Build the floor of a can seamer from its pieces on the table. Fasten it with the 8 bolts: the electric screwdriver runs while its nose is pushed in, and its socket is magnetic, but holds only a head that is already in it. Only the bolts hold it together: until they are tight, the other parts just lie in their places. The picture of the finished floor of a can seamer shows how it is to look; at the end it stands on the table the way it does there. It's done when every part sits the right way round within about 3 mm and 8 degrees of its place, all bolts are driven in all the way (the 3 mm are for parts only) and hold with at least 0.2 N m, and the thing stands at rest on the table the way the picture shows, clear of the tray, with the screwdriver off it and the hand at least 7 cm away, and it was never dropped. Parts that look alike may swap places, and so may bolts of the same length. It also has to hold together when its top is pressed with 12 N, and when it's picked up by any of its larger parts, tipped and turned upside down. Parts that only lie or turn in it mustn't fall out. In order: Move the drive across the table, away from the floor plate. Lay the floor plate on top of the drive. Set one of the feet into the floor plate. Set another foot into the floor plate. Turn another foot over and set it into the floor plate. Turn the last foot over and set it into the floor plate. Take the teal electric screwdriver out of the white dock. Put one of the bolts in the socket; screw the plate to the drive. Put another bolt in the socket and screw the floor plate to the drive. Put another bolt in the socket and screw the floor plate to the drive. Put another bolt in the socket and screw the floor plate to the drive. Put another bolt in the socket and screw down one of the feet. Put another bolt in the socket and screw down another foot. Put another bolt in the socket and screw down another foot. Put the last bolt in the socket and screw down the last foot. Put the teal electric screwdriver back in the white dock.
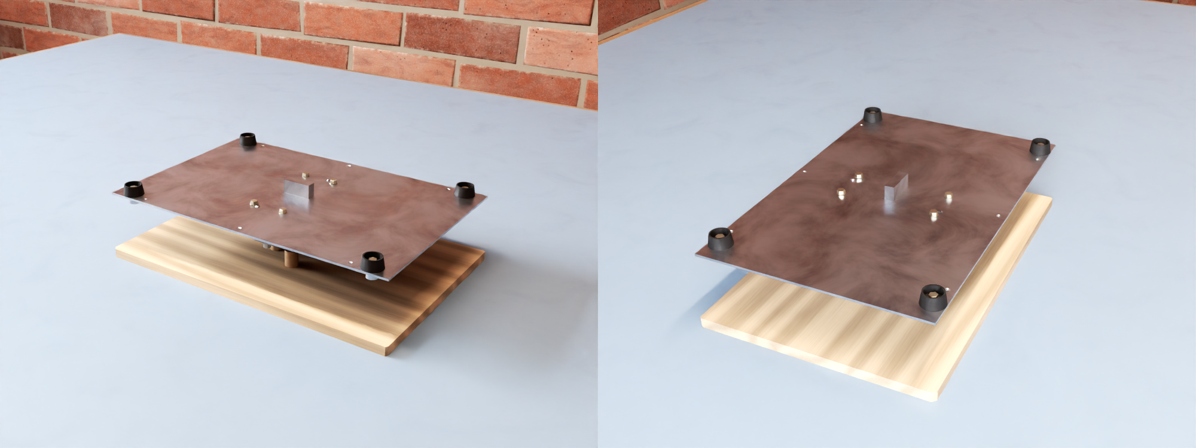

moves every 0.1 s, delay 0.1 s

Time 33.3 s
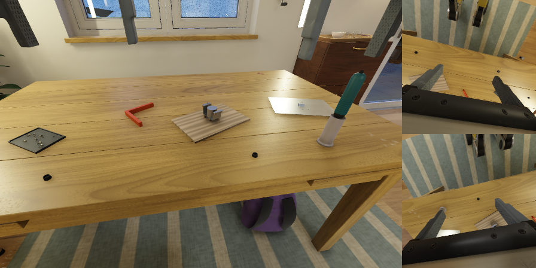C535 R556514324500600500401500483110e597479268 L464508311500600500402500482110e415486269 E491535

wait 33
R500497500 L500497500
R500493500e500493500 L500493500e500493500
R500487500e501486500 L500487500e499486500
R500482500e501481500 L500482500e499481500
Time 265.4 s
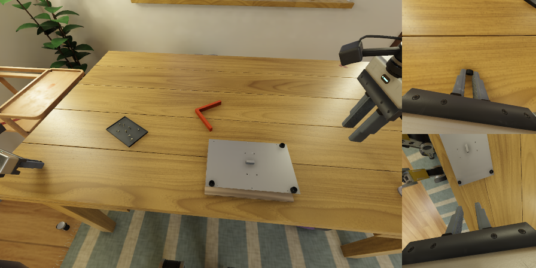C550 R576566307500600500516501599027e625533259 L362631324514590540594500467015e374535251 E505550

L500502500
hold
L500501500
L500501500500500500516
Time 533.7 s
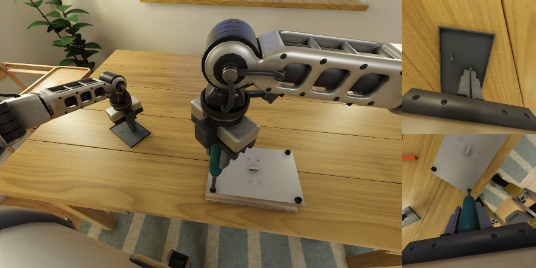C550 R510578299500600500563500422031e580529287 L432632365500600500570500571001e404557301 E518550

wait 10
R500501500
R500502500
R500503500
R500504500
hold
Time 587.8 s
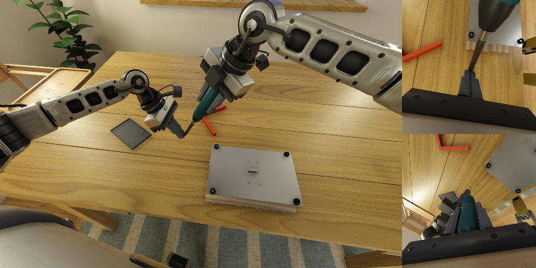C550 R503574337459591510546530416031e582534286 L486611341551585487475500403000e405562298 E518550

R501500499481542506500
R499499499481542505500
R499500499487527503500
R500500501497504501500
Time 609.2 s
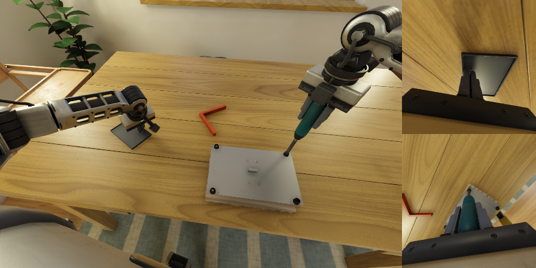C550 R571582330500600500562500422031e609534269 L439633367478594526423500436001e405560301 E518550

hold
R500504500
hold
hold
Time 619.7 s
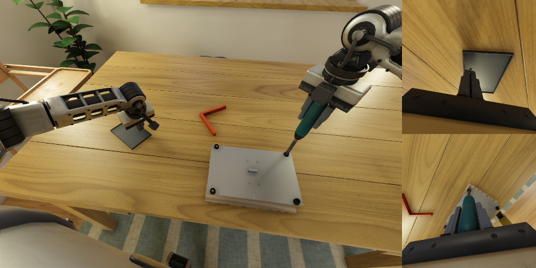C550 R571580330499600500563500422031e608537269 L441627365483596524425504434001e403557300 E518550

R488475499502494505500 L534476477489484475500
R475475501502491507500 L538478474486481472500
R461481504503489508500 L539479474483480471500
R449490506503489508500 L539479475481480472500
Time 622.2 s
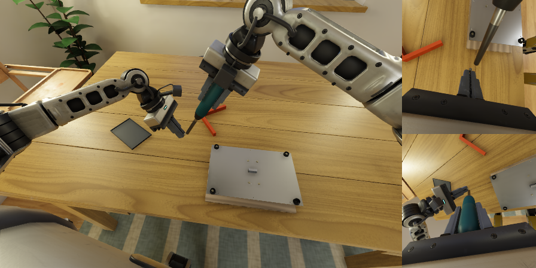C550 R505571335460591510585541467031e581541286 L485611342551585487475500403001e405562299 E518550

hold
hold
hold
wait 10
R500499502500499500500
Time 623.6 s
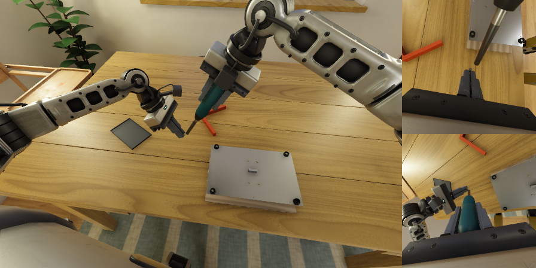C550 R505571335459591510585542467031e581541286 L485611342551585487475500403001e405562299 E518550

R497502505503493499500
R494505507507485498500
R496504505512473497500
R498501502516464496500 L500499500
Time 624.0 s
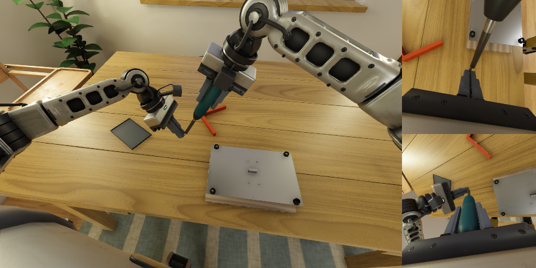C550 R503573337460591510591541492031e579541286 L485611342551585487475500403001e405562299 E518550

R500501500515467497500
R499502501510477498500
R499502501505488499500
hold
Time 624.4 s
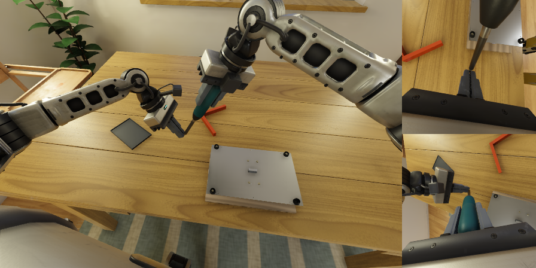C550 R503574338459591509588536531031e578541287 L485611342551585487475500403001e405562299 E518550

R500499499501499500500
hold
hold
hold
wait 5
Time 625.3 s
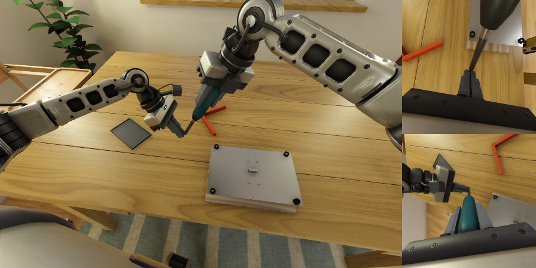C550 R503574337459591510588536532031e578541286 L485611342551585487475500403001e405562299 E518550

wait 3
R501500501
R500501501
hold
R500501500498505501500
R501500500495511501500
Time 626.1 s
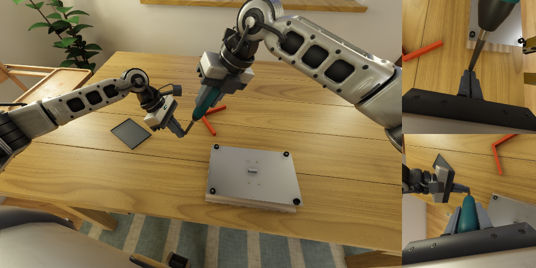C550 R503574338459591510588537530031e578541286 L485611342551585487475500403001e405562299 E518550

R501500500493515501500
R500499499492517501500
R500499499492517502500
R498499498493517502500
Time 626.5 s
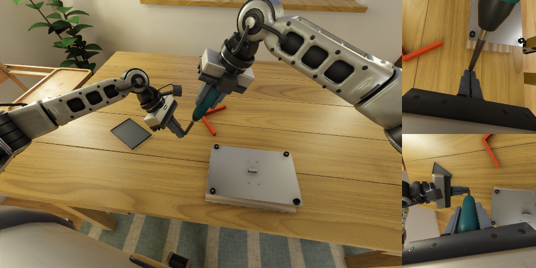C550 R503574338459591510591541503031e578541286 L485611342551585487475500403001e405562299 E518550

R498499499493517502500
R499499502492516502500
R502499502492516503500
R502500500493516502500 L500500500
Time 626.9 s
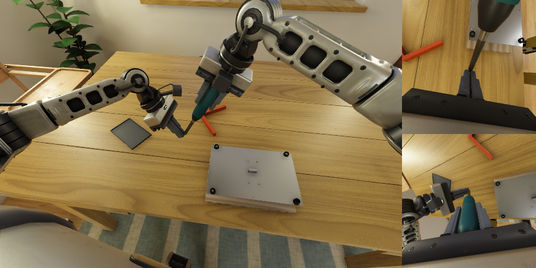C550 R503574338459591509588542476031e578541287 L485611342551585487475500403001e405562299 E518550

R501500498493517502500
R500500499492517502500
R500500500489523503500
R500500499485533504500
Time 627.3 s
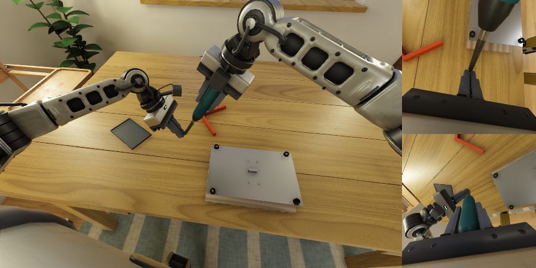C550 R503574338459591510575539446031e578542286 L485611342551585487475500403001e405562299 E518550

R499499498482540504500
R500499499481541505500
R499499499481541505500
R500499500480542505500
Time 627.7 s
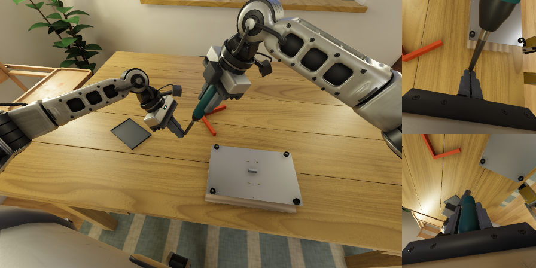C550 R503574337460591510526522406031e578543286 L485611342551585487475500403001e405562299 E518550

R500499499482538505500
R500500500491518503500
R499500499501498500500
R499498499503493499500
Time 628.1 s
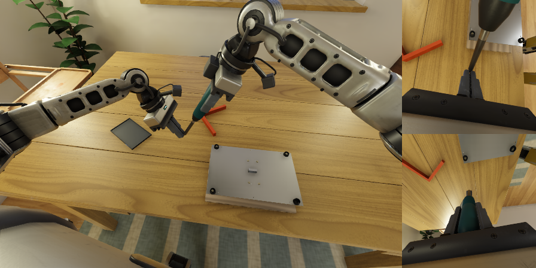C550 R503575337460591510496509400031e578543286 L485611342551585487475500403001e405562299 E518550

R500497499
hold
hold
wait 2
Re506486501
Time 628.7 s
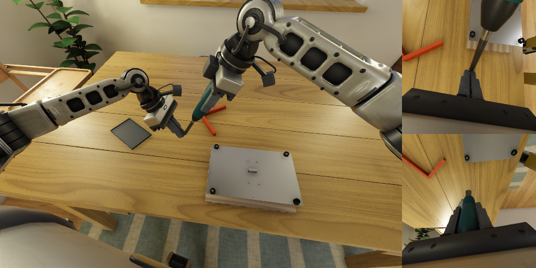C550 R503574337460591509499510400031e578543286 L485611342551585487475500403001e405562299 E518550

hold
hold
hold
R500499500
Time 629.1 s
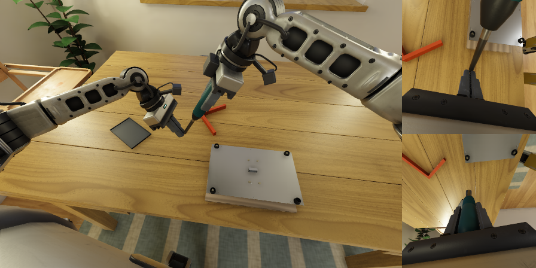C550 R503573337460591509499510401031e579538287 L485610342551585487475500403001e405561299 E518550

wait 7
R499498501
R499499501
R499500500
R500501500502495500500
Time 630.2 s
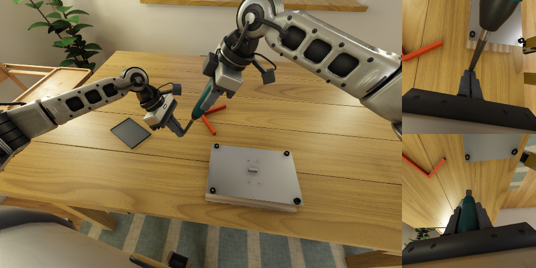C550 R502573338460591509499510400031e579538287 L485610342551585487475500403001e405561299 E518550

R500500499505488499500
R500500499507484499500
R500499500508483499500
R499498501508484498500
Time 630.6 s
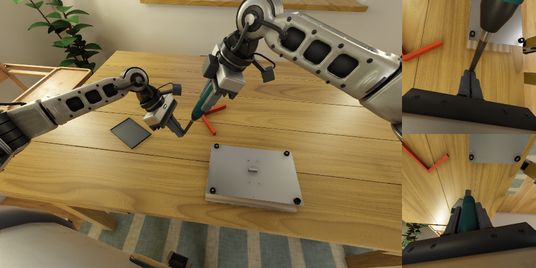C550 R502573337459591509517518403031e579538287 L485610342551585487475500403001e405561299 E518550

R500499502508484498500
R501500501508483498500
R503501500507483499500
R502500498507484499500
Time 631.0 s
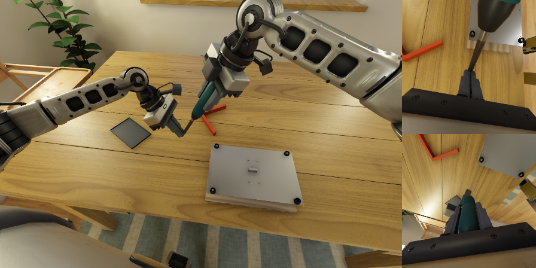C550 R503573338459591509542528413031e579538287 L485610342551585487475500403001e405561299 E518550

R499499497508484498500
R498499499508483498500
R498499501507483498500
R500499502510476498500
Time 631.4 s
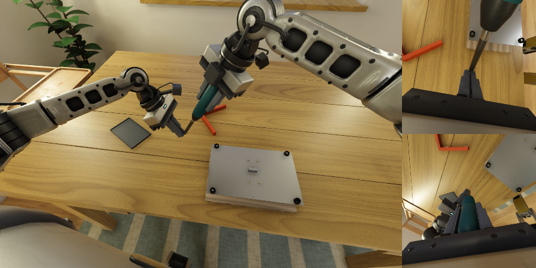C550 R503573337459591509562535430031e579538287 L485610342551585487475500403001e405561299 E518550

R500500500516466497500
R499499500519460496500
R500500501519458496500
R500500501519457496500
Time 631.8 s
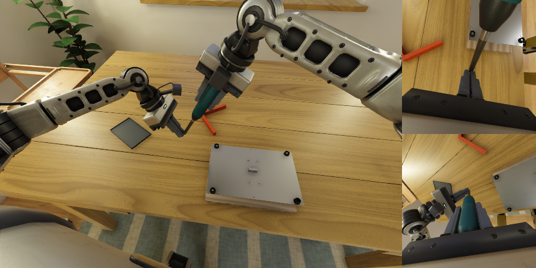C550 R502573338459591509588542479031e579538287 L485610342551585487475500403001e405561299 E518550

R500500500519458496500
R499499500517463496500
R499499500507484498500
R499499499499503500500
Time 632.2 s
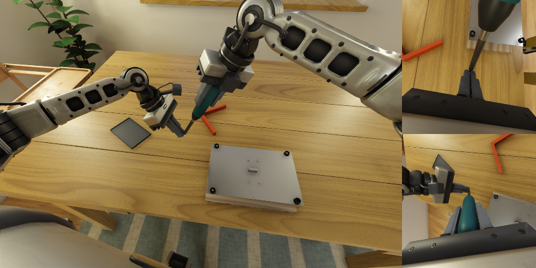C550 R502573338459591509585534539031e578537287 L485610342551585487475500403001e405561299 E518550

R500499500497507501500
R501498500
hold
hold
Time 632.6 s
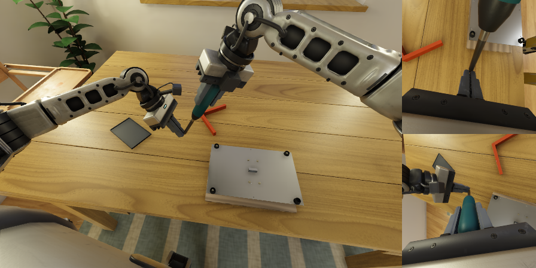C550 R502573338459591509588536532031e579537287 L485610342551585487475500403001e405561299 E518550

hold
hold
Re502494500
hold
hold
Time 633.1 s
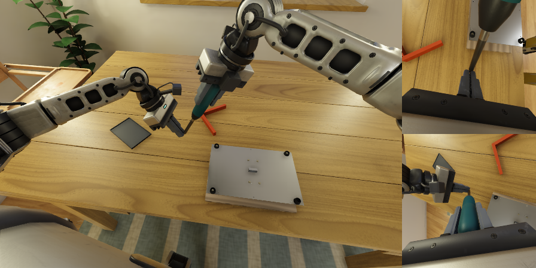C550 R502573338459591509588536532031e579536287 L485610342551585487475500403001e405561299 E518550

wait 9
R500498500
R503495499499502501500
R505490498498505501500
R506491498494514502500
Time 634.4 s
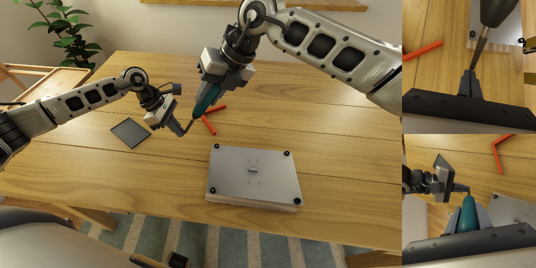C550 R503571338459591509588537528031e580535287 L485610342551585487475500403001e405561299 E518550

R502494496490524502500
R501497496487529503500
R501496496487530503500
R501497495490525503500
